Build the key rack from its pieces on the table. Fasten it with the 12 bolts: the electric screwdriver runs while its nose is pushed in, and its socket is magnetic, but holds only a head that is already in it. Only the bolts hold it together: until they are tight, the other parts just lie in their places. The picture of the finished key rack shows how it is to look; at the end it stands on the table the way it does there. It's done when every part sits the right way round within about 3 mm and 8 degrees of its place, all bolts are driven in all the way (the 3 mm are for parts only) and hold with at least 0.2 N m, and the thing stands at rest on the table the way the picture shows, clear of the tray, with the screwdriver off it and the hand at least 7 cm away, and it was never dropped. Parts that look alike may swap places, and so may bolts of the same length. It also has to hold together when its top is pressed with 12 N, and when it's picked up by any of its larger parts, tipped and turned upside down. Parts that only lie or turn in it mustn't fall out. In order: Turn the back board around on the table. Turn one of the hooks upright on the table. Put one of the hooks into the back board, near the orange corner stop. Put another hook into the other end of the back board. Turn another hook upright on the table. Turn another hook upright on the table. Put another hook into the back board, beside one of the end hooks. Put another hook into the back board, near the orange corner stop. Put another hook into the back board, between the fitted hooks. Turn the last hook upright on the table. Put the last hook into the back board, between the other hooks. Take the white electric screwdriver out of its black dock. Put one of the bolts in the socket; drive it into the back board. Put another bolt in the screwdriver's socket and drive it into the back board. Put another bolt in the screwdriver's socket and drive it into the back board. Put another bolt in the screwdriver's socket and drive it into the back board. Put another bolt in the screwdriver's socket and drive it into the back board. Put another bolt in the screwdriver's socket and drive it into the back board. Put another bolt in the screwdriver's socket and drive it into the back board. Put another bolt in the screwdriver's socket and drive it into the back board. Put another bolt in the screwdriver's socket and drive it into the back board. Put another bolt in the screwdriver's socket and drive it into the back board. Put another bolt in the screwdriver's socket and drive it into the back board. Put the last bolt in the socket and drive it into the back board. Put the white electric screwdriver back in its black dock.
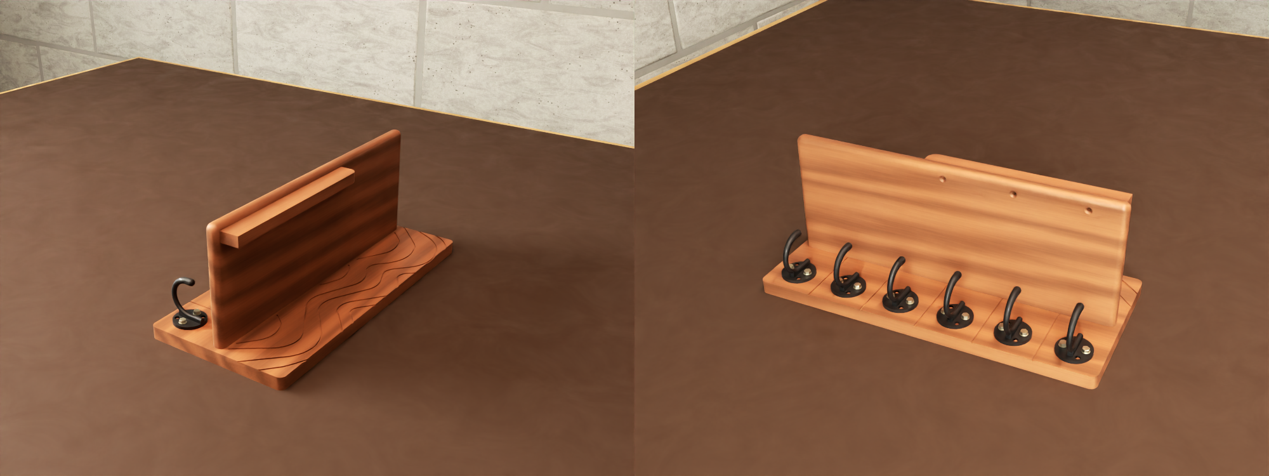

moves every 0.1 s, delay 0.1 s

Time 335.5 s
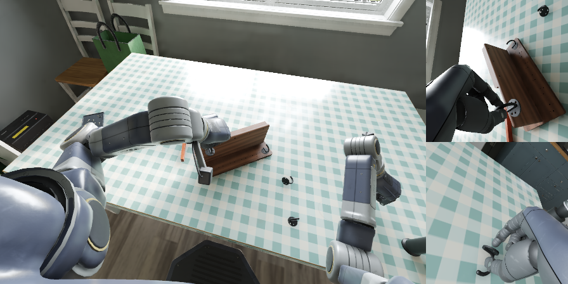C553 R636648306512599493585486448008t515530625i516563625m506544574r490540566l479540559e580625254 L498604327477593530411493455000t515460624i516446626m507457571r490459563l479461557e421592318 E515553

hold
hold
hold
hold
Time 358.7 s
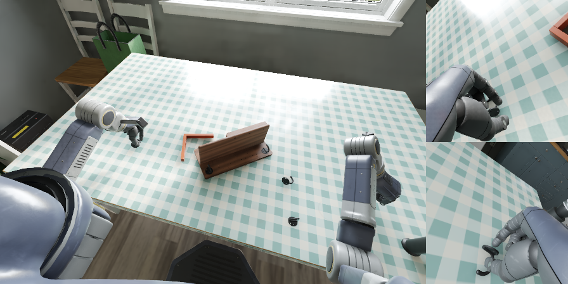C553 R636648306512599493585486448008t515530625i516563625m506544574r490540566l479540559e580625254 L429635355494599486489485402008t515469624i516437626m507456574r490459566l478461559e396606270 E515553

L474518520500491498500
L486519513500495499500
L496518506
L500516501
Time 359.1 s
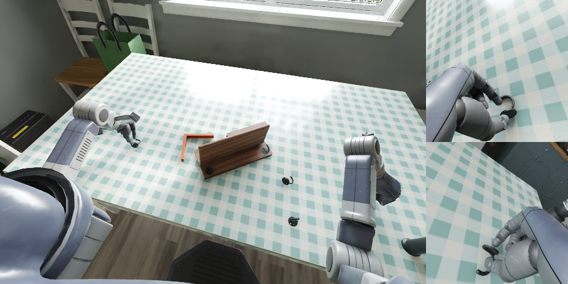C553 R636648306512599493585486448008t515530625i516563625m506544574r490540566l479540559e580625254 L418644364501599484503484401008t515469624i516437626m507456574r490459566l478461559e398607272 E515553

L500512498
hold
hold
hold
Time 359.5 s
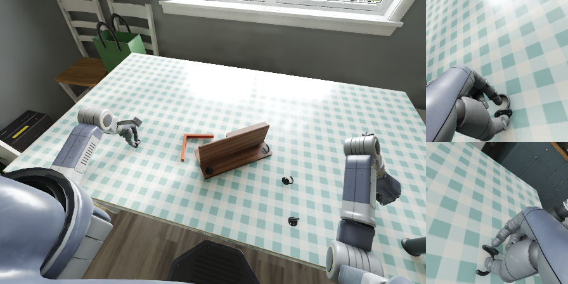C553 R636648306512599493585486448008t515530625i516563625m506544574r490540566l479540559e580625254 L418648364500599485503485401008t515469624i516437626m507456574r490459566l478461559e399609271 E515553

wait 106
Rt500506500i500495500 Lt500495500i500505500
R501499498 L499499498
R502499497t500506500i500494500 L498499497t500495500i500506500
Rt500506500i501494500 Lt500496500i501506500
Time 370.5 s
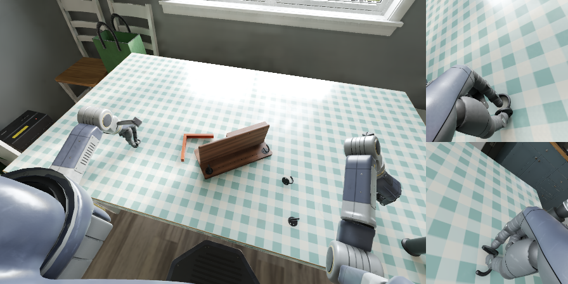C553 R636648306512599493585486448002t515535625i516560626m506544574r490540566l479540559e580625254 L418648363500599485503485401002t515466624i516441626m507456574r490459566l478461559e399609271 E515553

R501500498t500505500i501494500 Lt500496500i501506500
Rt500506500i501494500 Lt500496500i501506499
Rt500504498i500496498 Lt500495500
Rt501506497i501494497m500500497r500500497l500500498 Lt501497499i501504499
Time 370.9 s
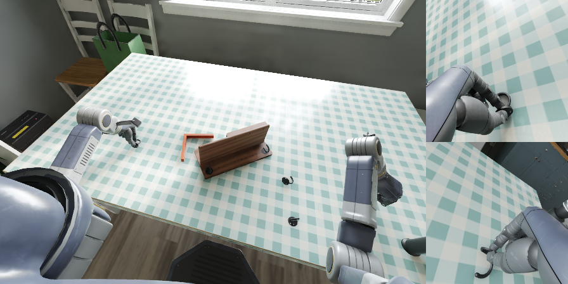C553 R637648306512599493585486448000t515541625i516554626m506544574r490540566l479540559e580625253 L417648363500599485503485401000t515461625i517448625m507456574r490459566l478461559e399609271 E515553

Lt501496498i501505498m500500497r500500497l501500498
Rt501506498i501495499m500500497r500500497l500500497
R500499499500500501500m500500497r500500497 L500499499501499500500t500495498i501506498m500500497r500500497l501500497
R501496499502498503500m500500497l501501498 L501496499503496500500t500494499m500500497r500500497
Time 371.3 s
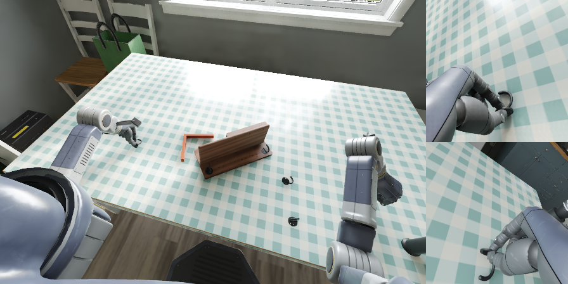C553 R636648306512599493585486448000t515542624i517552625m506544571r490540562l479540557e580625253 L417648363500599485503485401000t515461624i517450625m507456572r490459563l479461557e399609271 E515553

R503494498504495507500t500505499m500500497r500501498l501501498 L501494498506491500500m500500497l500500498e504506491
R506495497507489515500m500500497r500501498l500501498 L502495495513483502500m500500497r500499498l500500498
R508498497510484521500 L503496494518475505500m500500497l500499498
R509500497510482525500 L505498494520471507500t502495498r499499498
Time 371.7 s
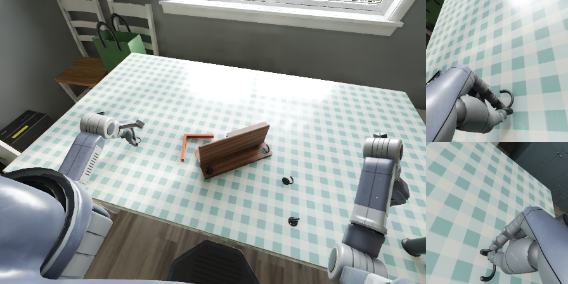C553 R638646306495600501591505459000t515542624i517552625m506544567r491541560l479541554e581625252 L418647363500600499523499403000t514460624i518450625m507456568r491459560l479460555e403614265 E515553

R509502498509481527500t501506498 L505500495520470509500e548531480
R510503500507481528500 L506501496519470512500e533518490
R509503500505482526500 L507502497518471514500i500505498e522511501
R506502500503486519500 L507503497516472515500
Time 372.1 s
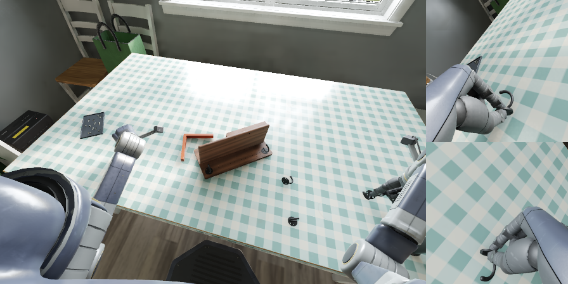C553 R640647306455589505588545487000t515542624i517552626m506544566r490541559l478541554e588621253 L419646362480595524560531426000t515460624i517450625m507456566r490459559l479460554e420626257 E515553

R504502499501491512500t502505498 L507504497514473515500
R506503499501496506500 L506504497510479514500
R510504498 L505504497506485511500
R510504498 L505504496503491506500
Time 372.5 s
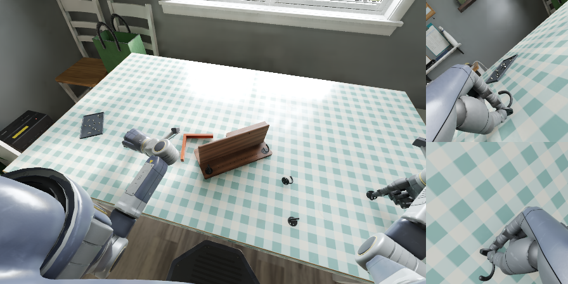C553 R642648305441580501580559499000t515542624i517552626m506544566r490541559l478541554e595616255 L421647361452583529571556457000t515460624i517450625m507456566r490459559l479460554e430630263 E515553

R509504498 L507504495
R509503499t500505499 L508505494
R508503499t500505499 L509505494
R505503499t500502499i500498499 L508506495
